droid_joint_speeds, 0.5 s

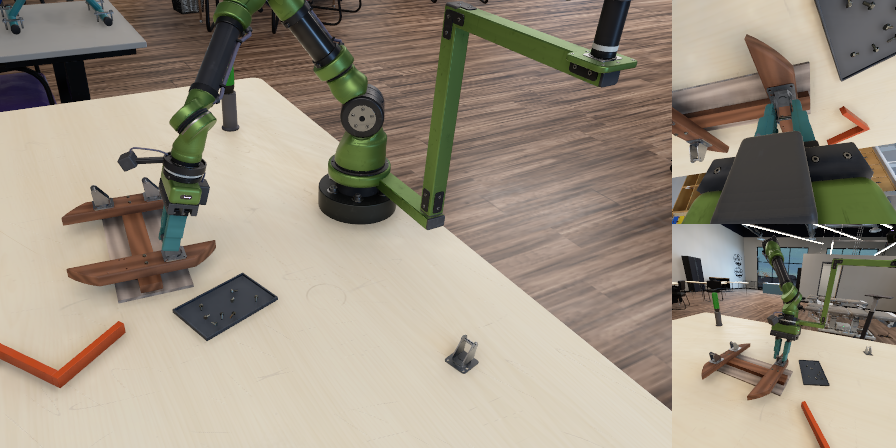R joints 32 34 56 115 -67 48 -130, 424 76 77, 28 -3 -96, 11 99 0, 24. Camera 602 977 674, -42 -74 -54, -88 47 3

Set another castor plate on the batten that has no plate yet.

[0.00, 0.00, 0.00, 0.00, 0.00, 0.00, 0.00, 0.59]
